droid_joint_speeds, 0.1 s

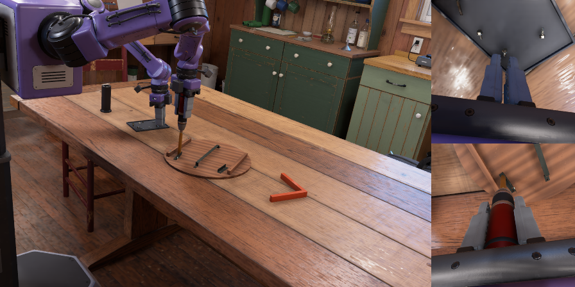R joints 124 41 43 112 -53 -72 -113, 465 -196 166, 0 -1 -100, 15 -99 1, 31. L joints 94 13 50 74 -57 -57 12, 557 65 27, 6 -9 -99, 83 55 0, 10. Torso joints 763. Base. Camera -372 -1288 639, 62 68 -38, 76 -63 12

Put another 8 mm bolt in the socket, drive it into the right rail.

[0.04, 0.00, 0.01, 0.00, 0.06, -0.04, -0.01, 1.00, 0.00, 0.00, 0.00, 0.00, 0.00, 0.00, 0.00, 0.89, 0.000, 0.000, 0.000, 0.00]
